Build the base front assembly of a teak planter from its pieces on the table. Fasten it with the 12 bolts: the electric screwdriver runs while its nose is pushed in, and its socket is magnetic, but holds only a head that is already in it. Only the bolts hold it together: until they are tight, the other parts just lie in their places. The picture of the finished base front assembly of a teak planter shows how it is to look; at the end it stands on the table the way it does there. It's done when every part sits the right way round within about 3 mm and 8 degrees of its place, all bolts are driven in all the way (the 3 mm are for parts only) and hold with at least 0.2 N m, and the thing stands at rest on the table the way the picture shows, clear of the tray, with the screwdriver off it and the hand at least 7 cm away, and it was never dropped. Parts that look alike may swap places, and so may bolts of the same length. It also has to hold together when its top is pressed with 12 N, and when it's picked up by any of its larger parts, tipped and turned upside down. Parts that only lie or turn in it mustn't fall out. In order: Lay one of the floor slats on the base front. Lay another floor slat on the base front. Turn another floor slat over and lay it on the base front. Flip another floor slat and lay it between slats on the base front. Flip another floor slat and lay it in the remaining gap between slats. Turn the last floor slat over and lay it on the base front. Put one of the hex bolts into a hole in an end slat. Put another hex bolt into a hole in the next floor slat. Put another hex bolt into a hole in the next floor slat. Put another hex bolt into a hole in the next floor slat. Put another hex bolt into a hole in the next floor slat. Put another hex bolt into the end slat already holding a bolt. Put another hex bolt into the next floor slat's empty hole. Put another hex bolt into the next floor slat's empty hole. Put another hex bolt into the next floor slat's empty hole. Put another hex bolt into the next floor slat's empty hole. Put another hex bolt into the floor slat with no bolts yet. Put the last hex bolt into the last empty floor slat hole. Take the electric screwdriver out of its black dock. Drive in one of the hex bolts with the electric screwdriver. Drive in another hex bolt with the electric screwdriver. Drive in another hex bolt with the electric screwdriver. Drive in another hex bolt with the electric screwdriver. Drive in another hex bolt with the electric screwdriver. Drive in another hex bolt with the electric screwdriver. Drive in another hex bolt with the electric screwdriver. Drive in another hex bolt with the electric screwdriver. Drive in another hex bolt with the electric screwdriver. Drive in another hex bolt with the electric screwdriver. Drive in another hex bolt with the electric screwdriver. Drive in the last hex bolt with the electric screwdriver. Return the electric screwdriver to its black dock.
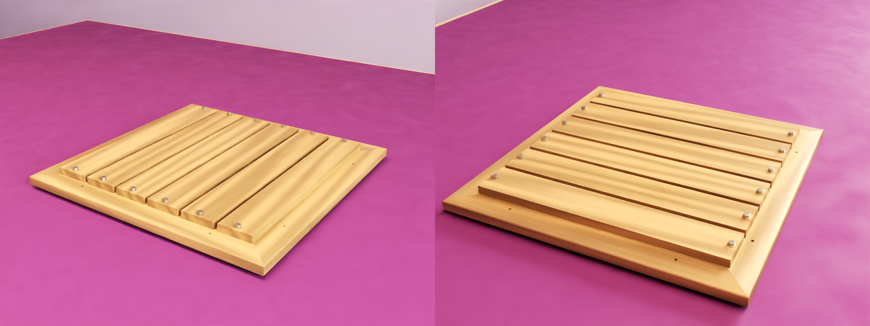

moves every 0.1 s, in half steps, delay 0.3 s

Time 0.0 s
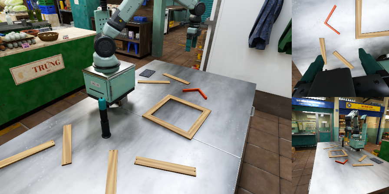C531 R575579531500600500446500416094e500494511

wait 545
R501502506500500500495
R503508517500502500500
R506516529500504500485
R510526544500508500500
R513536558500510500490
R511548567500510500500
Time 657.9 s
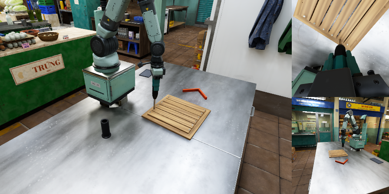C531 R517618468500600500515500401032e484485474

hold
hold
hold
hold
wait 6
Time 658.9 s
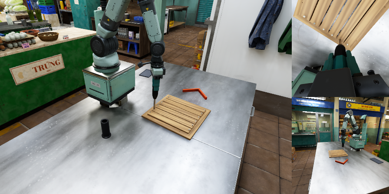C531 R517618468500600500515500401032e484485474

hold
hold
hold
hold
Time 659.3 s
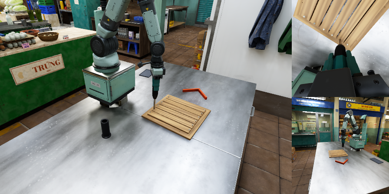C531 R517618468500600500515500401032e484485475

hold
hold
hold
hold
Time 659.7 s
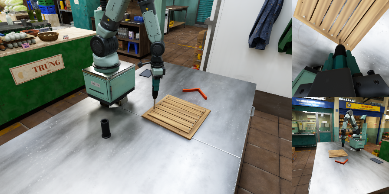C531 R517618468500600500515500401032e484485474

hold
hold
hold
hold
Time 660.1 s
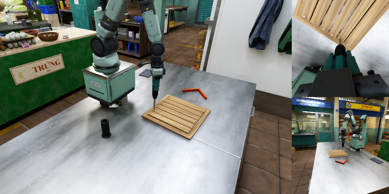C531 R517618468500600500515500401032e484485474

hold
hold
hold
hold
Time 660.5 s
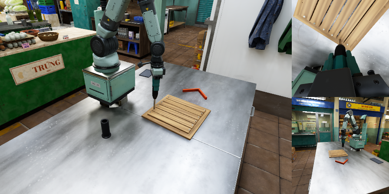C531 R517618468500600500515500401032e484485474

hold
hold
hold
hold
hold
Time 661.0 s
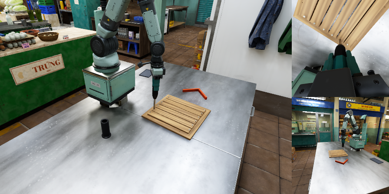C531 R517618468500600500515500401032e484485474

hold
hold
R497500500
R499494502
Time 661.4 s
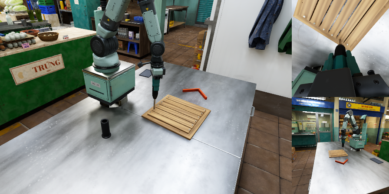C531 R517618468500600500515500401032e484485474

R499496502
hold
hold
hold
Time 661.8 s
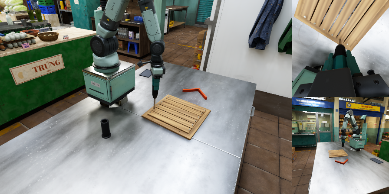C531 R517617468501600500514500401032e483485475

hold
hold
hold
R500502500
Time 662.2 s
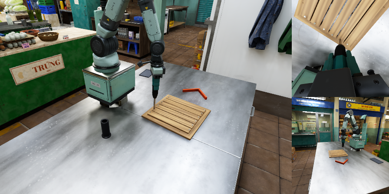C531 R517617468501600500515500401032e483485475

R500506500
hold
R499506502
hold
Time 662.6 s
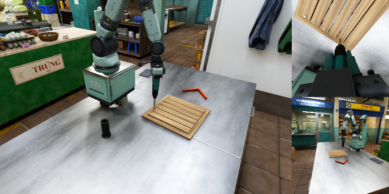C531 R517617468501600500515500401032e483485475

hold
R500506500
hold
R500506500
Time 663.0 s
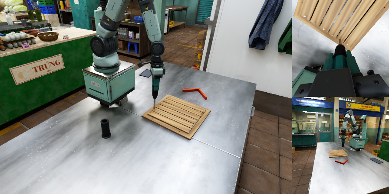C531 R517618468501600500515500401032e484485475

R497506500
hold
R500508500
R500508500
hold
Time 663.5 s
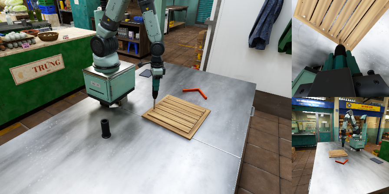C531 R517618468501600500515500401032e484485475

hold
hold
hold
hold
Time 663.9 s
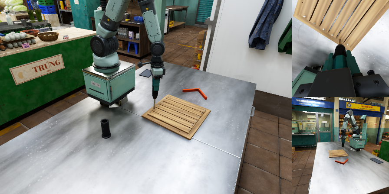C531 R517618468501600500515500401032e484485475

hold
hold
hold
hold
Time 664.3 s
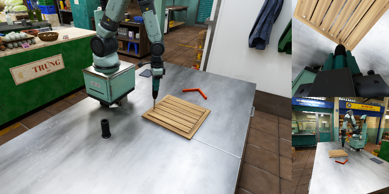C531 R517618468501600500515500401032e484485475

hold
hold
hold
hold
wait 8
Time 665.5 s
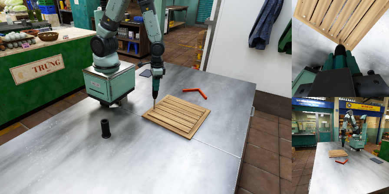C531 R517618468501600500515500401032e484485475

hold
hold
hold
hold
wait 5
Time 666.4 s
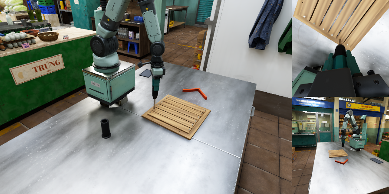C531 R517618468501600500515500401032e484485475

hold
hold
hold
hold
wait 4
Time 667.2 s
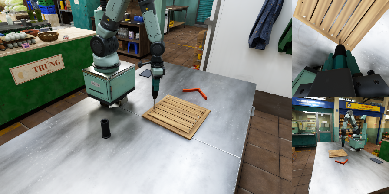C531 R517618468501600500515500401032e484485475

hold
hold
hold
hold
